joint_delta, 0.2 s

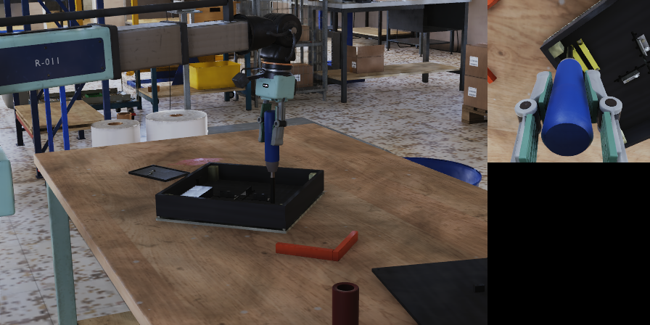R joints -13 91 130 130 -1 -99 -1, 723 155 204, -13 -3 -99, -25 97 0, 31. Torso joints 685. Base. Camera 16 -1396 583, 37 90 -25, 92 -39 -2

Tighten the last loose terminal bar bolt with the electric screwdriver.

R500500499499500500500490
